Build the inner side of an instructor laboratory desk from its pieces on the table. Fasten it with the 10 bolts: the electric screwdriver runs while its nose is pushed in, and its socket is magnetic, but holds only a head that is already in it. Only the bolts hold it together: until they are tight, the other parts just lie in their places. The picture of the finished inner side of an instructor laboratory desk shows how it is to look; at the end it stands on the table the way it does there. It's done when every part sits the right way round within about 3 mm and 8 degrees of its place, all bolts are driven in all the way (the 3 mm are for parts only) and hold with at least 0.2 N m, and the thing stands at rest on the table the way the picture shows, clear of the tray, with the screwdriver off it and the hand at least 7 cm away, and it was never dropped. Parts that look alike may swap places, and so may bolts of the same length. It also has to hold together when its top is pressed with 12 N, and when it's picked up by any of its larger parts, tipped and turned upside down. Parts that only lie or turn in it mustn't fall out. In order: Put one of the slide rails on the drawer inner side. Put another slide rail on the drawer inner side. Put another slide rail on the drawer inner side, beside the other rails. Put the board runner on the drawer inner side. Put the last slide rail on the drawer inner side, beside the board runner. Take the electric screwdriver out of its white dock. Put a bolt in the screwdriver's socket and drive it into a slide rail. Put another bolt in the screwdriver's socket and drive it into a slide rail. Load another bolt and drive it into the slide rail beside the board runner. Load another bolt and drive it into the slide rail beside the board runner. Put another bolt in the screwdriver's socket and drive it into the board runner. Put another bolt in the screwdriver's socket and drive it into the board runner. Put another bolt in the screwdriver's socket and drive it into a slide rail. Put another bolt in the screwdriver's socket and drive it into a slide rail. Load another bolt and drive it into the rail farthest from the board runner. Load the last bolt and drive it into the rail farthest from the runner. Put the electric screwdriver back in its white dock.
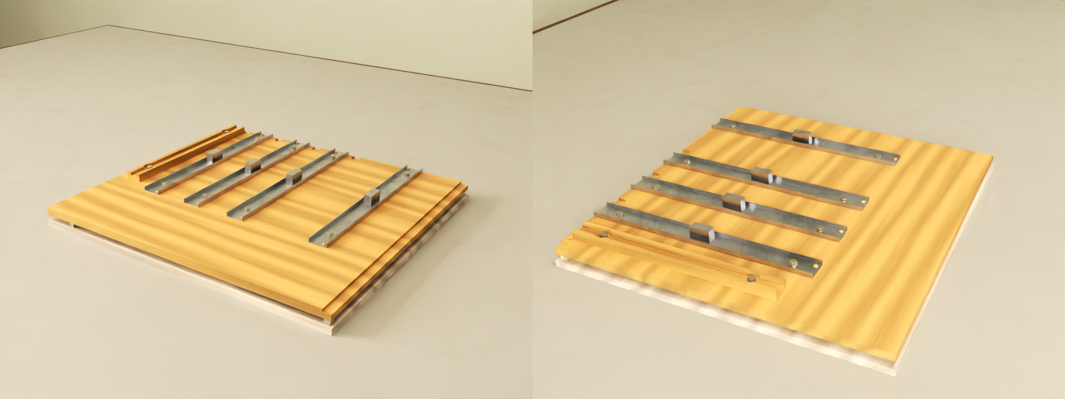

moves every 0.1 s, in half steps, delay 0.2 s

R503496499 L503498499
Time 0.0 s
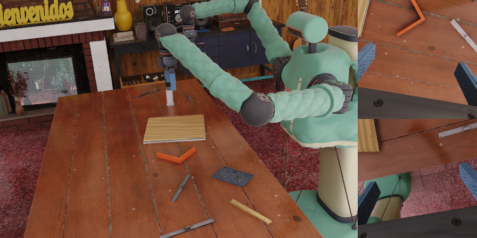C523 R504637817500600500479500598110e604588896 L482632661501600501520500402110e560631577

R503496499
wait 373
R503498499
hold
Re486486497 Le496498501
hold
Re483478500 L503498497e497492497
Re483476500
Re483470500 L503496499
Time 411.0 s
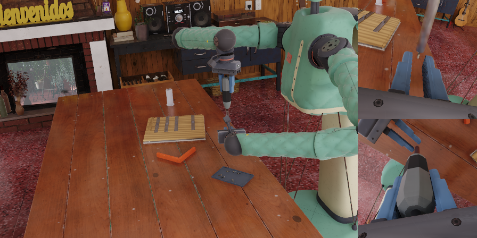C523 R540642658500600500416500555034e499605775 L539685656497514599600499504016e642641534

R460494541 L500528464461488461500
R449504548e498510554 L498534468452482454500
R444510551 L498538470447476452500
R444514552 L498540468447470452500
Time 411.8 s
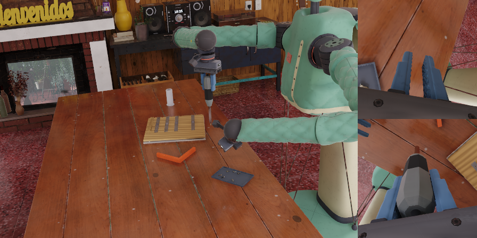C523 R520645675500600500416500555034e499608796 L539699640495570571578459546016e643628532

R442514556 L499536466444450472500
R440520557 L502540463441446475500
R435514560 L500530464443446480500
R432518563 L500526468450452487500
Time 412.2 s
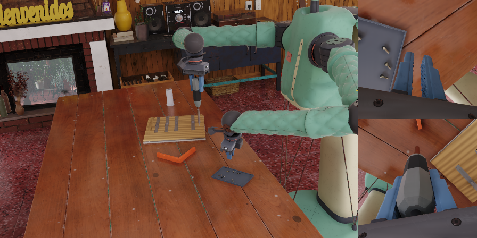C523 R508649687500600500416500555034e500611810 L539707632496593535546470584012e635624533

R431518565e513514553 L502520477463464491500
R431518565 L503510486476478496500e458502511
R431516565 L505504493488490498500
R430518567
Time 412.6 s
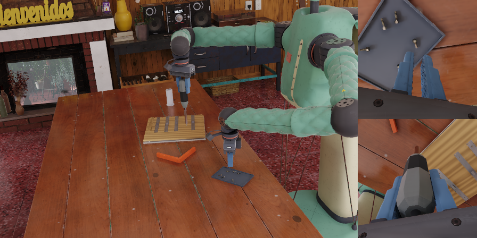C523 R492654700500600500416500555034e504615823 L539713626498600503515497599012e624625536

R431520565e514512539
R428522566
R430520562
R431520565
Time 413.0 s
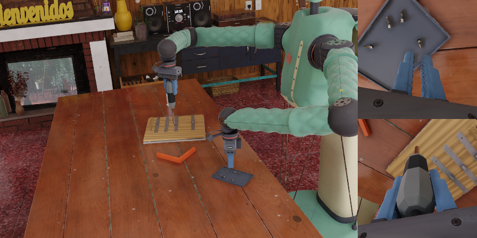C523 R477660714500600500416500555034e508617835 L539713625499600500512500599012e622625536

R436520563e511512523
R437518559
R446516551
R464518538
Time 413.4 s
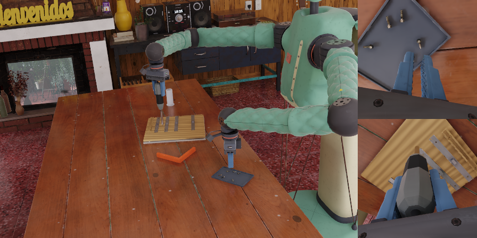C523 R461665727500600500416500555034e511620843 L539713625499600500512500599012e622624536

R474508525
R489502513
R498500506
hold
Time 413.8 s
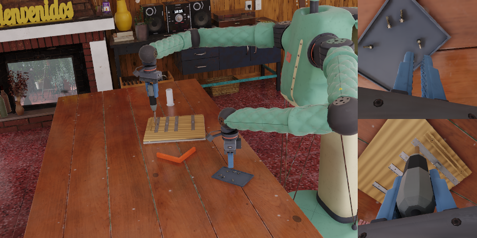C523 R453669734500600500416500555034e513621846 L539713625499600500512500599012e622624536

hold
hold
hold
hold
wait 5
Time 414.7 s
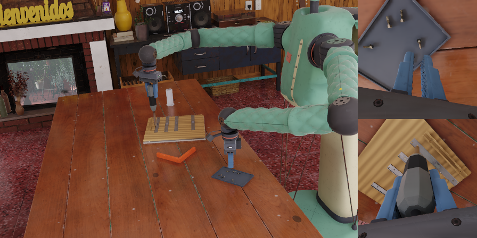C523 R453669734500600500416500555034e513622846 L539713625499600500512500599012e621624536

hold
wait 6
R503498503
R503500503
R503504503
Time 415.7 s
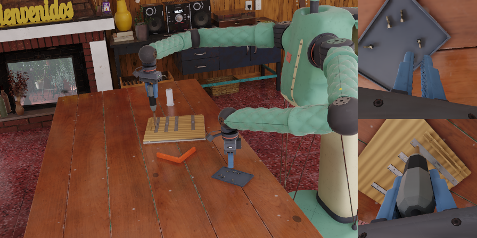C523 R453669734500600500416500555034e513622846 L539713625499600500512500599012e621624536

R501506503
R501508503
R501506503
R503504503
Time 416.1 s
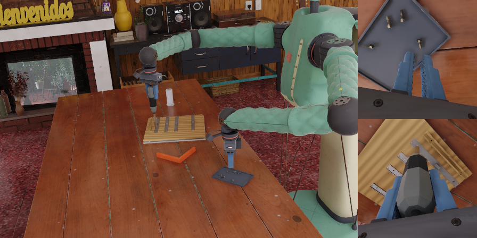C523 R453671734500600500416500555034e513623846 L539713625499600500512500599012e621624536

R503504503
R503502503e495502490
R501500503
R501498503
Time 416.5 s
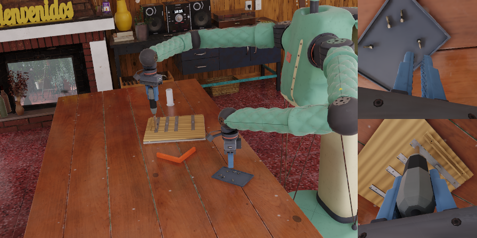C523 R453674735500600500416500555034e513624847 L539713625499600500512500599012e621624536

R501500503
R501498503
hold
hold
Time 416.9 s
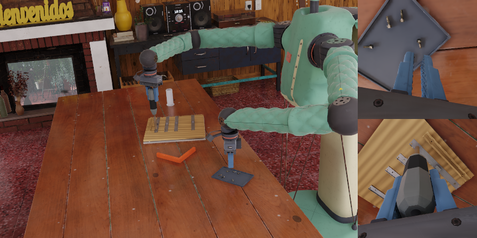C523 R453675735500600500416500555034e513623847 L539713625499600500512500599012e621624536

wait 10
R504496501
R504500501
R501504503
R501506503
R501506503
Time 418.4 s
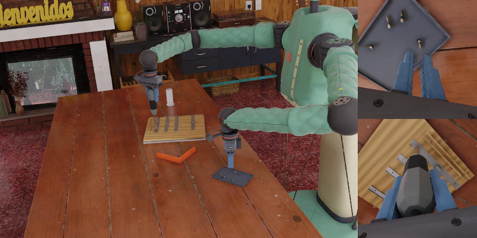C523 R453675735500600500416500555034e513624847 L539713625499600500512500599012e621624536

R501504503
hold
hold
hold
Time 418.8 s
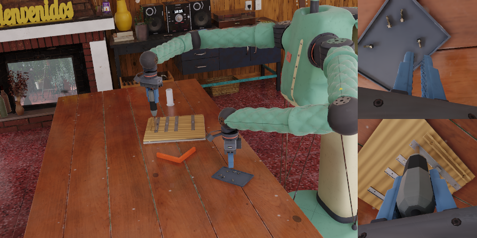C523 R453676735500600500416500555034e513624847 L539713625499600500512500599012e621624536

Re498534489
R504504501
R504508501
hold
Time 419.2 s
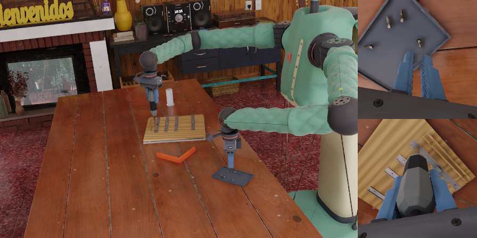C523 R453676735500600500416500555034e513626846 L539713625499600500512500599012e621624536

hold
R501506503
hold
hold
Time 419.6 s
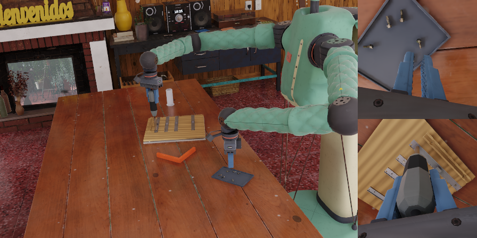C523 R453677735500600500416500555034e513628846 L539713625499600500512500599012e621624536

R504506501
hold
hold
hold
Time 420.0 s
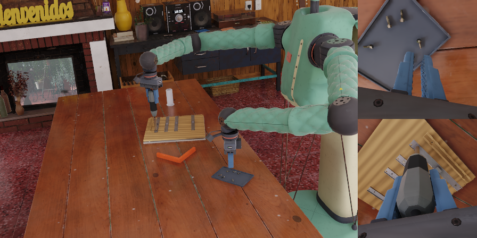C523 R453677735500600500416500555034e513628846 L539713625499600500512500599012e621624536

R501506503
hold
hold
R503506503
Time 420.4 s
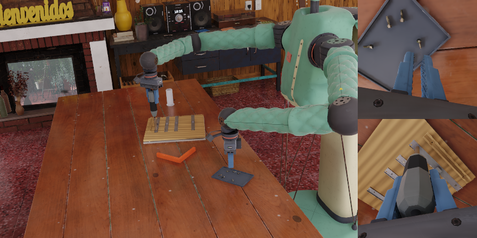C523 R453677735500600500416500555034e513628846 L539713625499600500512500599012e621624536

hold
hold
R502506501
hold
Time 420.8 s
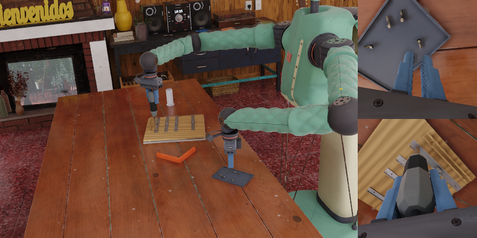C523 R453677735500600500416500555034e514628846 L539713625499600500512500599012e621624536

hold
R503506503
hold
hold
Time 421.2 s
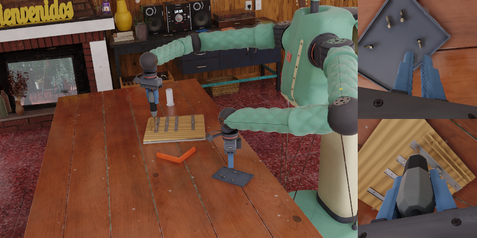C523 R453678734500600500416500555034e513628846 L539713625499600500512500599012e621624536

R501508503
hold
hold
R504506501
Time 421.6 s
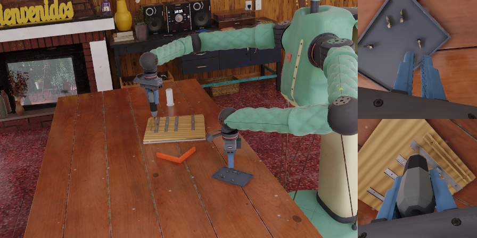C523 R453678735500600500416500555034e514629846 L539713625499600500512500599012e621624536

hold
hold
R501508503
hold
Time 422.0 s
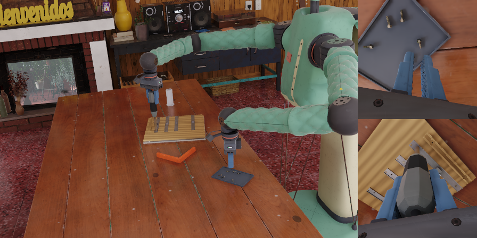C523 R453678735500600500416500555034e513629846 L539713625499600500512500599012e621624536

hold
hold
hold
hold
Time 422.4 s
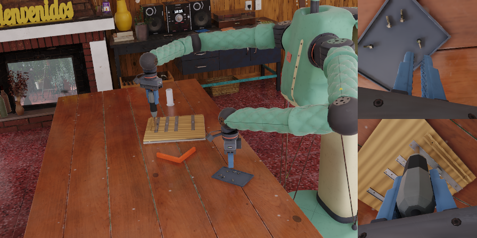C523 R453678735500600500416500555034e513629846 L539713625499600500512500599012e621624536

hold
R504508501
hold
hold
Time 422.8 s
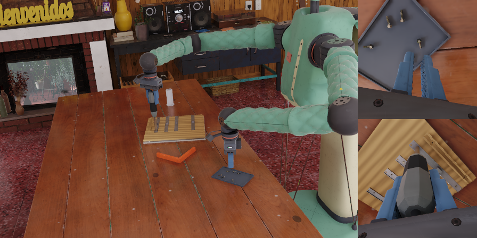C523 R453678735500600500416500555034e513629846 L539713625499600500512500599012e621624536

L502498501500498500500
L499498502500492500500
L499498502500486500500
L499500504500474500500
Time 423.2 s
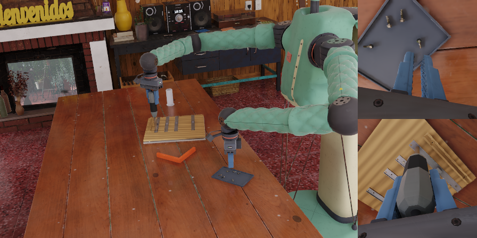C523 R453678735500600500416500555034e513629846 L539713625499600500512500599012e621624536

L499502504498464499500
L498502506498458499500
L496502505500456500500
L498502506500454500500
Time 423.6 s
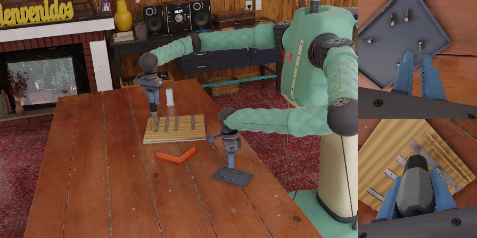C523 R453678735500600500416500555034e513629846 L539714625499600500493500600012e621625537

L498502506500454500500
L498502506499456502500
L498504506499458502500e485506506
L499506504500466500500
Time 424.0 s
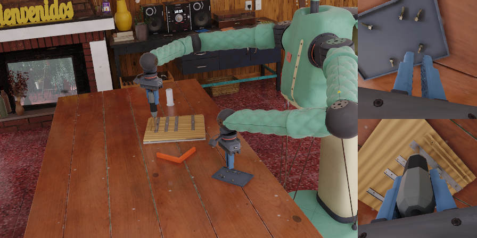C523 R453678735500600500416500555034e513629846 L538715626500600499460500592012e620627537

L499510504500476500500
L501512504500488500500
L501510503
L501508503
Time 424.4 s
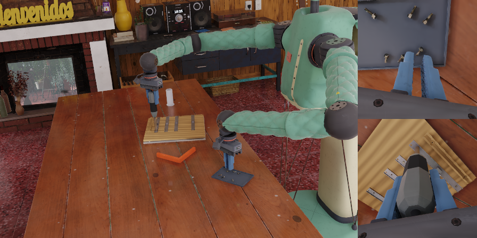C523 R453678735500600500416500555034e513629846 L537717627499600499438500578012e619628537

L501506503
L501504503
L502504501
hold
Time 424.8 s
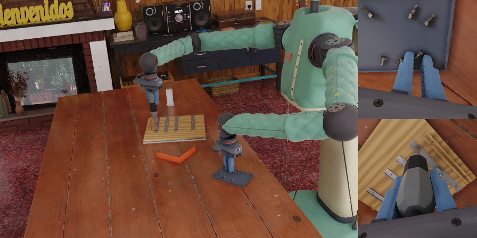C523 R453678735500600500416500555034e513629846 L537720627500600499437500577012e619629538

L502500501500500500488
hold
hold
hold
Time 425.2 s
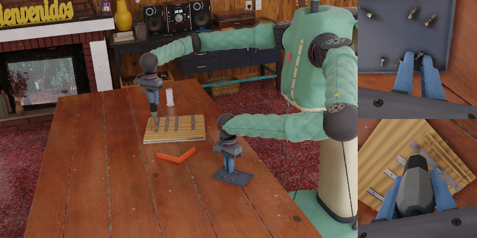C523 R453678735500600500416500555034e513629846 L538720627499600499437500577011e619630538

hold
hold
hold
hold
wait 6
